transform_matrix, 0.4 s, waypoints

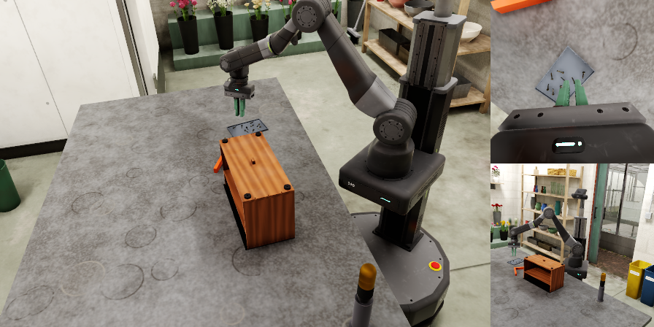R 196 -578 77, 11 2 -99, 36 -93 3, 10. Base. Camera 1167 478 867, -55 -60 -59, -69 72 -8
matrix: 0.928 0.356 0.114 0.196 0.356 -0.934 0.017 -0.578 0.112 0.025 -0.993 0.077; gripper: 0.010
base: 0.000 0.000 0.000

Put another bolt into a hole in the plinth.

matrix: 0.757 0.654 -0.004 0.180 0.654 -0.757 -0.013 -0.591 -0.011 0.007 -1.000 0.026
